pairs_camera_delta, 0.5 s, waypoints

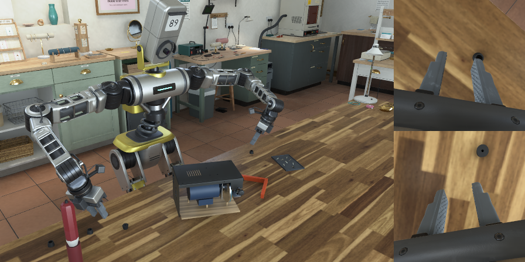R -322 271 1144, 24 74 63, 91 6 -42, 34. L 277 48 1693, -41 80 44, 37 -29 88, 34. Base. Camera 1531, 0 -93 -38

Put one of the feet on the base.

R: position x=-42 y=+42 z=+19 rotation rx=+1.0 ry=-0.6 rz=+5.7 | L: position x=+6 y=+29 z=+55 rotation rx=+1.5 ry=+4.3 rz=-3.5 | base forward=+0 left=+0 turn_left=+0.0
